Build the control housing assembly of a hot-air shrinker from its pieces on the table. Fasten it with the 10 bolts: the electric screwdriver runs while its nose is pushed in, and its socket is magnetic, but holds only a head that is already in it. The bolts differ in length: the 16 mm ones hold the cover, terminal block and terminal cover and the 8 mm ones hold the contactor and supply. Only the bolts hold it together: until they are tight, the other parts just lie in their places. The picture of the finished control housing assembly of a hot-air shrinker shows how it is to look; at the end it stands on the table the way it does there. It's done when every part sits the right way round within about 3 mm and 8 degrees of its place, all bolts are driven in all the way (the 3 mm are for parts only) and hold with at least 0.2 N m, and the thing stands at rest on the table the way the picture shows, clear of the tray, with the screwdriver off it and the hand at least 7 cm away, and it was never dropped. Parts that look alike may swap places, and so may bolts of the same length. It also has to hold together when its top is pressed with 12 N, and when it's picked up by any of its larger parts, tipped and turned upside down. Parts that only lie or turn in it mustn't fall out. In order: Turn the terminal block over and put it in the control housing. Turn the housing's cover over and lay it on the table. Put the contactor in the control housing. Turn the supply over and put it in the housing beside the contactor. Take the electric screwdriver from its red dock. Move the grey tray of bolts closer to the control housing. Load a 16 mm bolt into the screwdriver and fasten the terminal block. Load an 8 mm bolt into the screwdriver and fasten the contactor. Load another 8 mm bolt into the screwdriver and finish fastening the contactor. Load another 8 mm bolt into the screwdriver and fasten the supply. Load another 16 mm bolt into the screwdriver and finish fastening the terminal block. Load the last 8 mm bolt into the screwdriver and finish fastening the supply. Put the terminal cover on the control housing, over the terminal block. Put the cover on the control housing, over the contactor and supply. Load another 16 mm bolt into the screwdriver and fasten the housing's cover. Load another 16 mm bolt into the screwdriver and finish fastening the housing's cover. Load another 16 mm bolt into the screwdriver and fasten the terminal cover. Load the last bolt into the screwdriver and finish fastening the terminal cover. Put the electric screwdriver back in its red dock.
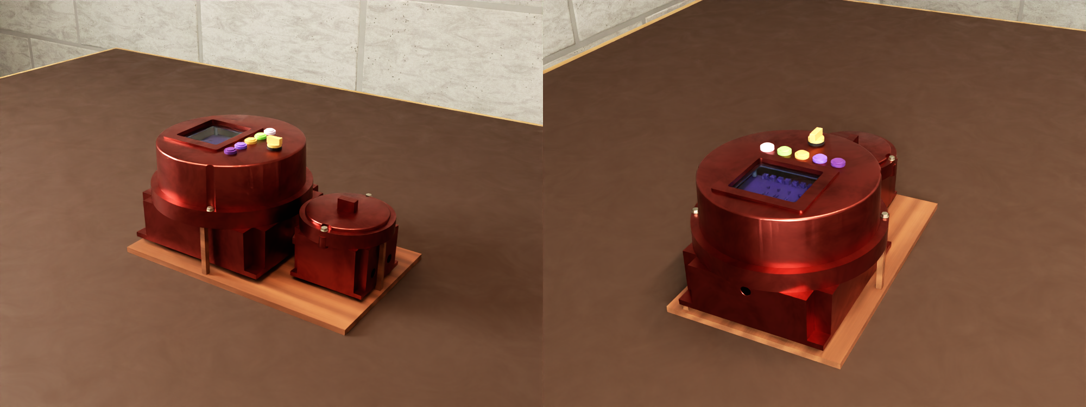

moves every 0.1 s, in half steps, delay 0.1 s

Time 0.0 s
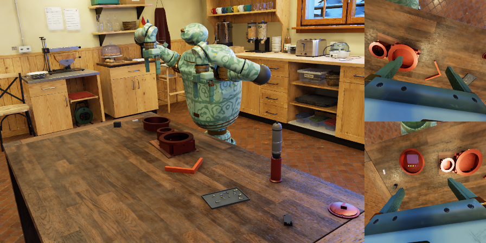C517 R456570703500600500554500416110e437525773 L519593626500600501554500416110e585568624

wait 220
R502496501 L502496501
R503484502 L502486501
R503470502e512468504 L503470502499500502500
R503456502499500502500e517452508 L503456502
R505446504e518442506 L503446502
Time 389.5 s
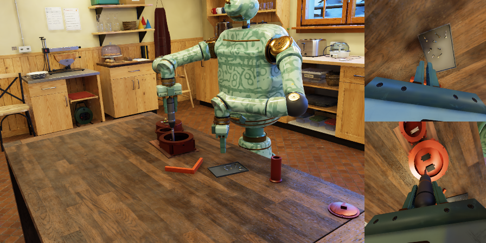C517 R480607627501600500597498523036e469558699 L536643580501600501459501409008e600585547

L516512479500596500500
L517514481500598500500e523504500
L518514483500598500500
L518514483499594502500
L517512485499586502500
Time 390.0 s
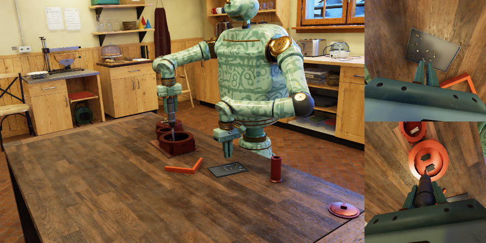C517 R480607627501600500597498523036e469558698 L540647575501600501403501475008e606585547

L513512487500570500500
L510514490500550500500
L506518495500530500500
L501520498500514500500
L500514500
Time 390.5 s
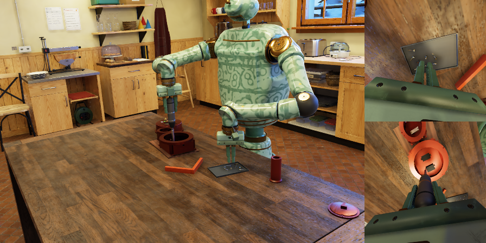C517 R480607627501600500597498523036e469558698 L542651572501600501401501516008e608585547

hold
L502500501
hold
hold
hold
hold
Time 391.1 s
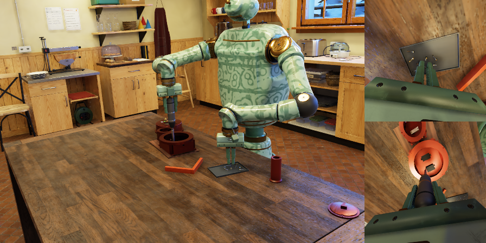C517 R480607627501600500597498523036e469558698 L542652573501600501401501516008e608586547

hold
hold
hold
hold
hold
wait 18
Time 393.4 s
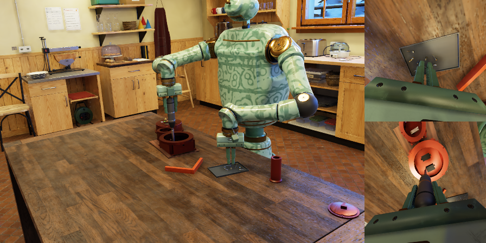C517 R480607627501600500597498523036e469558698 L542652573501600501401501516008e608586547

hold
hold
hold
hold
hold
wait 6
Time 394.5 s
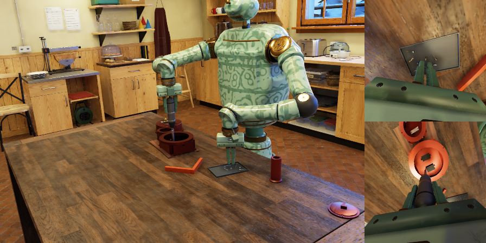C517 R480607627501600501597498523036e469558698 L542652573501600501401501516008e608586547

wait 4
R502500501
R502504501
R502508501
R502508501
R503508502
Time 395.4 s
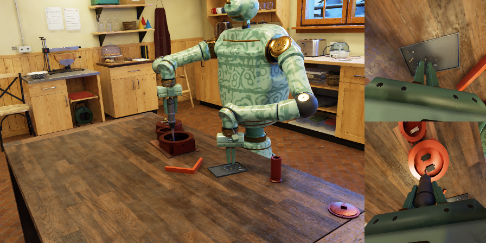C517 R480609627501600500597498523036e470559699 L542652573501600501401501516008e608586547

R503508502
R503508502
R502508501
R502506501
R503504502
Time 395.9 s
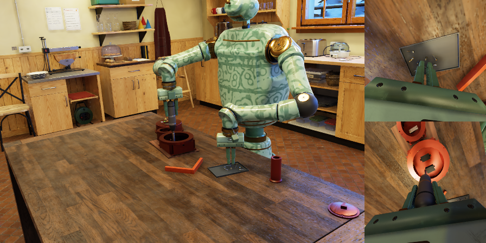C517 R481612628501600501597498523036e470561699 L542652573501600501401501516008e608586547

R503502502
R502500501
R503500500
R503500500
R500500500
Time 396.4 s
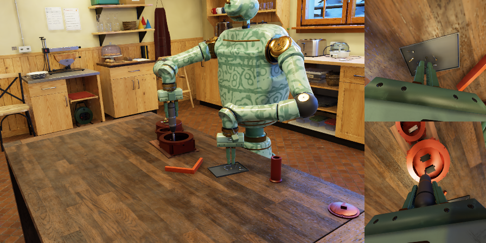C517 R481613628501600500597499523036e470562699 L542652573501600501401501516008e608586547

R500500500
R500502500
hold
hold
R502498501
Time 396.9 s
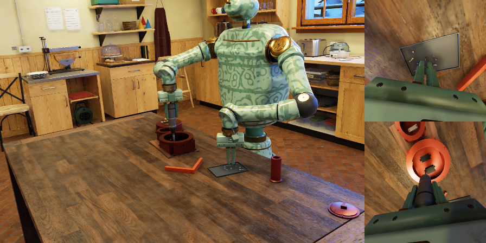C517 R481614628501600500597499523036e470563699 L542652573501600501401501516008e608586547

hold
hold
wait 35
R500500500 L500500500
R500504500 L500506500499502502500
R500508500 L502514501
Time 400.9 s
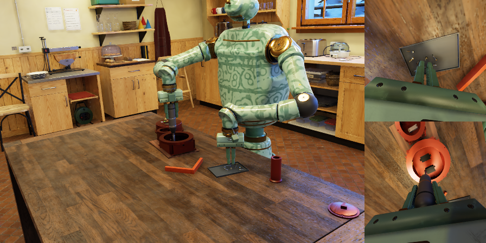C517 R481614628502600501597498523036e470563699 L542653572501600500401501517008e608586547

R499508502 L502518501
L501518498
R500504500 L501512498
L502506501
L502506501
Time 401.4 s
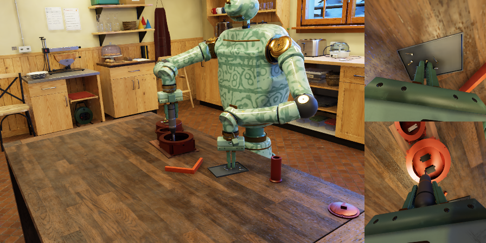C517 R481614627502600501597498523036e470563699 L542657573500600500401500517008e609587549

R502504501 L500508500
hold
L500504500
R500504503
R499504502
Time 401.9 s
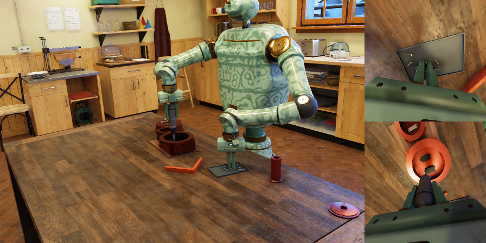C517 R481614628501600500597499523036e470563699 L542658573500600500401500517007e609588549

hold
R500504500
hold
hold
hold
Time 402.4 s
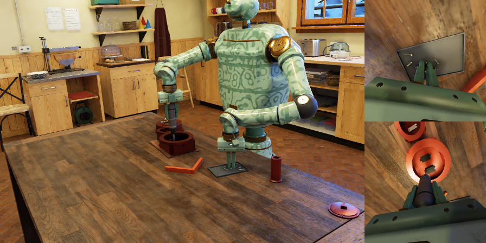C517 R481615628502600500597498523036e470563699 L542658573500600500401500517007e609588549

hold
hold
hold
L500502500
R500508500 L500500500
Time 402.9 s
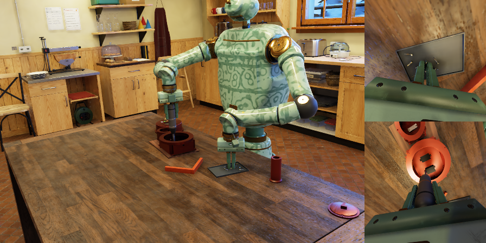C517 R481615628502600500597498523036e470563699 L542658573500600500401500517007e609588549

hold
hold
R500506503
hold
hold
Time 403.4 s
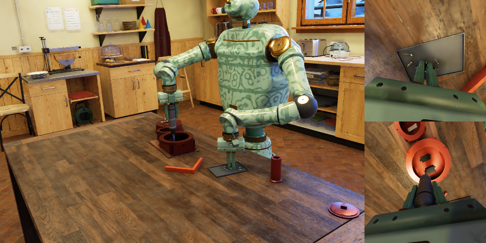C517 R481615628502600500597498523036e471564699 L542658573500600500401500517008e609588549

hold
hold
hold
hold
L500498500500500500493
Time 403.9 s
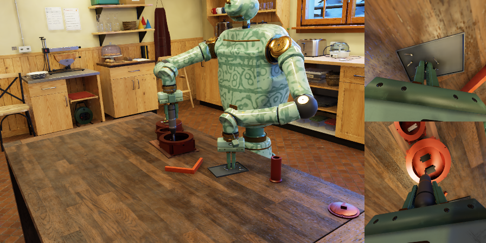C517 R481615628502600500597498523036e471564699 L542658573500600500401500517008e609588549

R500506500
hold
hold
hold
R500506503
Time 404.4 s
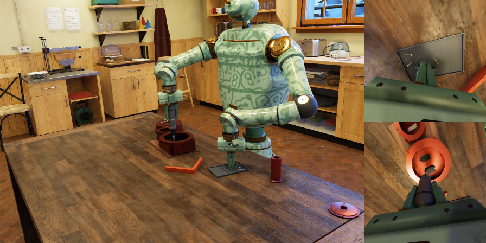C517 R481615628502600501597498523036e471564699 L542657572500600500401500517002e609588549

hold
hold
hold
hold
R500506500
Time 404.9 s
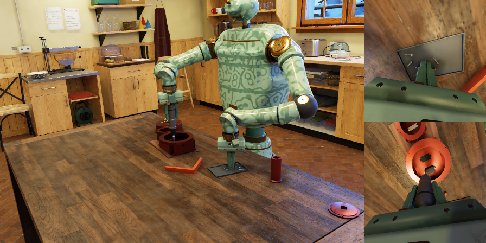C517 R481615628502600500597498523036e471564699 L542657572500600500401500517002e609588549

hold
hold
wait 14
R500502500 L500494500
R502496501 L500480500
R502488501 L498472503500492500500
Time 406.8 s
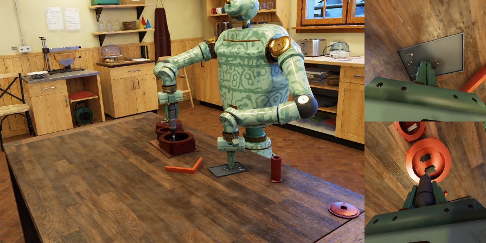C517 R481615627502600501597498523036e470563699 L542656572500600500401500517002e609587548

R499482502 L495468506500474500500
R497464500 L491470511500452500500
R498442499 L488474516500432500500
R501430498 L484476521500416500500
R502428497 L483476522500408500500
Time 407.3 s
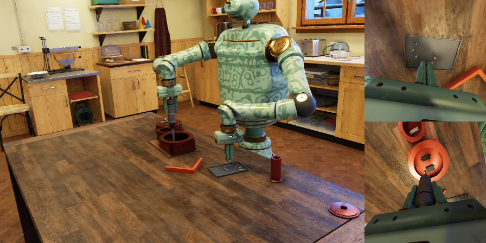C517 R480604627501600500597499523036e469556699 L539648576500600500405500468002e606586548

R506440495 L482478524500406500500
R513460493 L481478521500406500500
R517476488e502490484 L483480519501406498500e474504508
R518484486 L483482519501406498500
R521486486 L481482521500404500500
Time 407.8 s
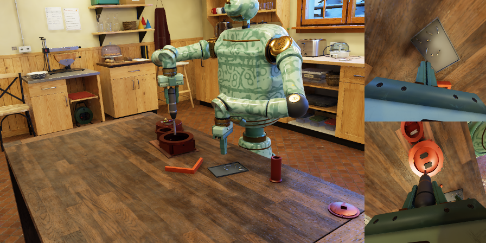C517 R484595625501600501597498523036e469549695 L534643581501600500464501407002e599586549

R521488486 L483482522501402498500
R522488484 L486484522503408492500
R521490486499500502500 L489488521508416486500
R521490486 L490490523513422480500
R521488489 L493490522518428473500
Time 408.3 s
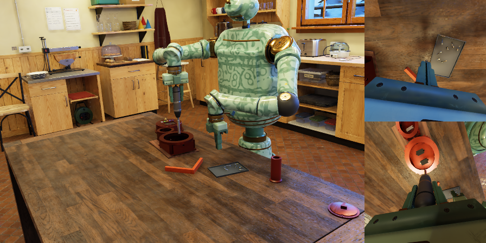C517 R489592621501600500597499523036e470547690 L530639587509599508544503410002e590584549

R523486487 L493490522523432470500e475494503
R524488485 L492490524527436471500
R522488484 L491490526532436474500
R522488484 L488490526534436478500
R521488486 L488492526538438484500
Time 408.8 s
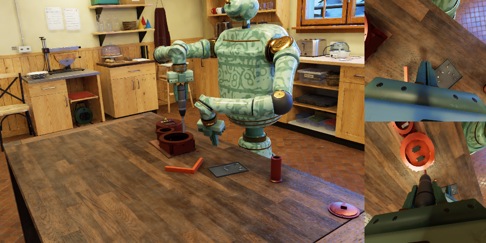C517 R495590617501600500597499523036e472544685 L527637593519588543589503454002e587583550

R522486484 L486492525540440488500
R521486486 L483490522540440493500
R523488487 L480490523541438496500e560532511
R523488487 L477492523542438502500
R524488485 L474492521542438507500
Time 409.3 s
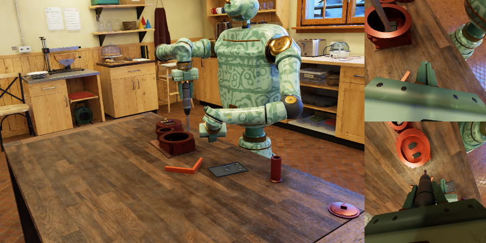C517 R500587613501600500597499523036e474541680 L522634599490564576599503511002e599590551

R524490485 L474492518540438513500
R522488484 L476492515539440518500
R521488486499500502500e511496479 L477490513537440521500
R523488487 L478490509533444520500
R523490487 L484492505525454517500
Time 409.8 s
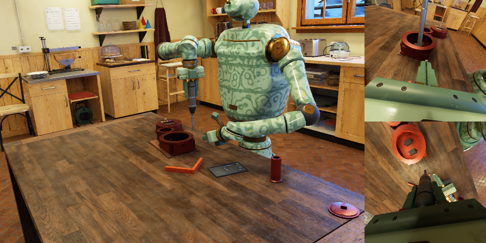C517 R506585608500600500597500523036e477539674 L515632602441531574578501562002e619600561

R521488486 L490494503517470511500
R523488487 L497498500510482507500
R523488487
R521490489
R520492487
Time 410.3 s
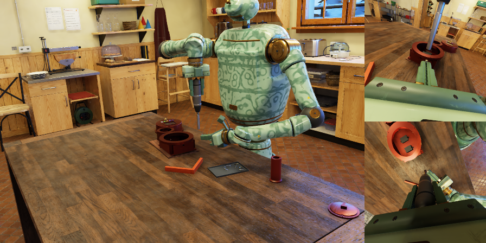C517 R512583605500600500597500523036e480537669 L514632602428521566568499574002e624604567

R516496489
R509504494
R503510500
R502510501
R500506500
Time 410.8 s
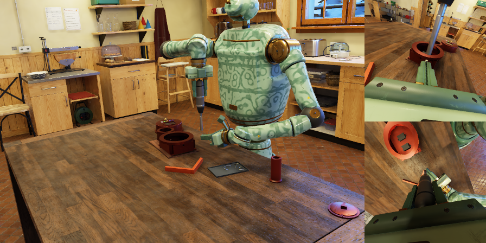C517 R514585603500600500597500523036e481538667 L514632603428521566568499574002e624604567

R500504500
R499502502
R500500503
R502498501
R502498501502500501500 L502498501
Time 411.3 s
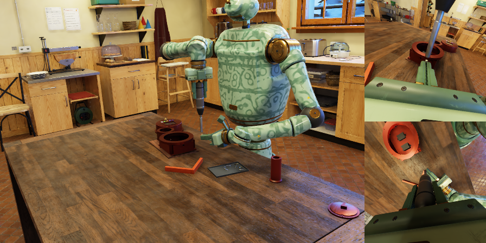C517 R514586603500600500597500523036e481539668 L514632603428521566568499574002e624604567

hold
R500496500
hold
hold
R502496501
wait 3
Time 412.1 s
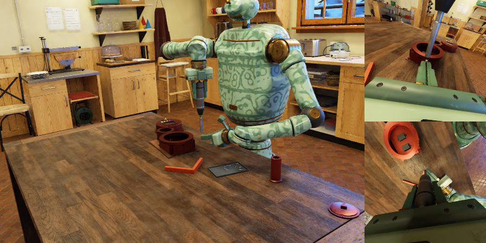C517 R514586603500600501597500523036e481538667 L514632603428521566568499574002e624604567

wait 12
R502500501
R503504500
R506506499
R506504499
R504502501
R502502501
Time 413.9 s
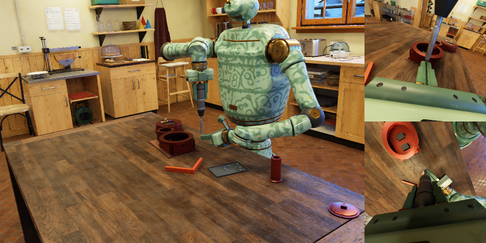C517 R515588603500600501597500523036e482540667 L514632603428521566568499574002e624604567

hold
R499500502
R499502502
R500504500500498500500
R500500500500474500500e501520498
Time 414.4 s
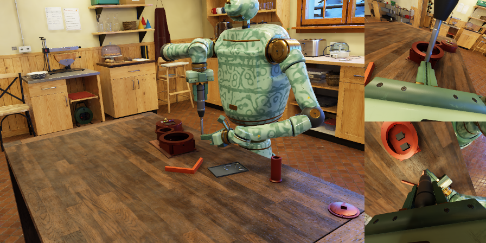C517 R514589603500600500597500523036e482541667 L514632603428522566568499574002e624604567

R502498501500442500500
R502498501499426502500
R502498501500422500500
R500498500500422500500
R500498500500422500500e507536498
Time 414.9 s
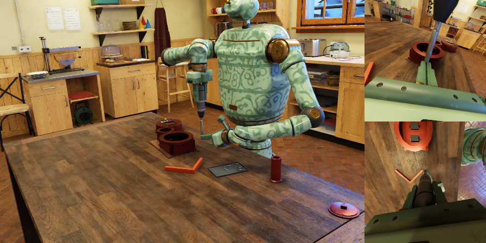C517 R514589603500600500569500573036e482548666 L514632603428522566568500574001e624604567

R500498500500422500500
R502498501500424500500
R502498501500474500500
R502498501498538499500
R502498501498572499500e492478504
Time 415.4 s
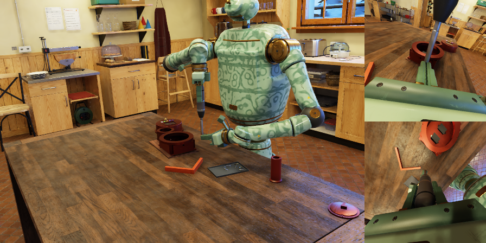C517 R514589603500600500524500597036e484553665 L514632603428522566568499574002e624604567

R502498501500578500500
R502498501500580500500
R502496501500580500500e495472504
R502496501499578502500
R502496501500576500500
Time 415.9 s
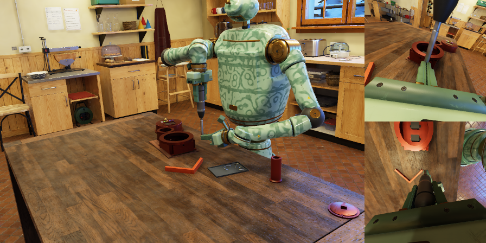C517 R515589603500600500586500551036e482544666 L514632603428522566568500573002e624604567

R500496500500552500500
R500494500500520500500
hold
hold
hold
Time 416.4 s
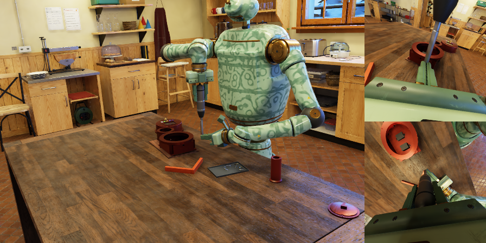C517 R514589603500600501597500523036e482541667 L514632603428521566568500574001e624604567

hold
hold
hold
hold
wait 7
L500500500500498500514
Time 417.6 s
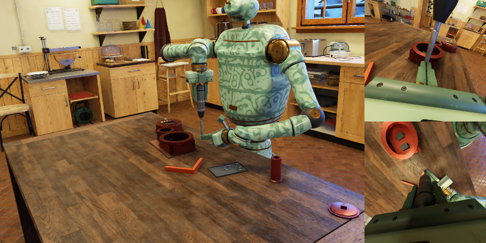C517 R514589603500600501597500523036e482541667 L514632603428521566568499574002e624604567

L500500500500498500507
L502500501500500500500
R502486501 L506500495
R499474502 L515502487498502499500
R487476520 L527506481488514493500
